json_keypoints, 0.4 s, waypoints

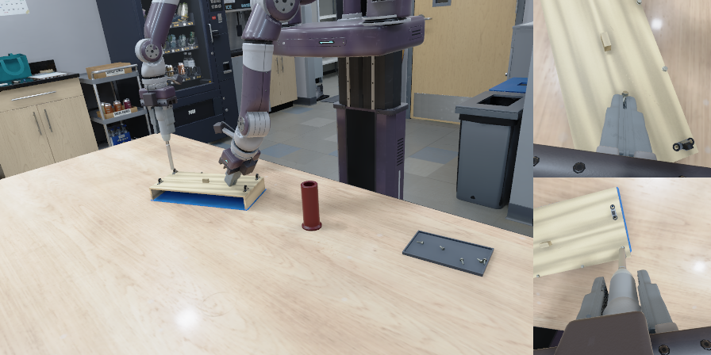R 494 -278 187, 2 1 -100, 39 -92 0, 35. L 442 -50 59, 0 -59 -81, -100 1 0, 2. Base. Camera 1031 804 487, -59 -70 -39, -73 67 -10
{"right": {"points": [492.6, -278.6, 306.8, 483.6, -252.1, 186.9, 505.3, -303.1, 186.8]}, "left": {"points": [442.2, 21.1, 155.5, 430.9, -49.8, 58.7, 452.6, -50.0, 58.8]}, "base": [0.0, 0.0, 0.000]}

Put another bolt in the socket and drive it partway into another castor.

{"right": {"points": [492.8, -278.6, 308.8, 490.5, -268.4, 188.9, 498.3, -286.8, 188.8]}, "left": {"points": [442.0, 19.9, 152.5, 431.4, -49.6, 54.7, 451.8, -50.0, 54.9]}, "base": [0.0, 0.1, 0.000]}
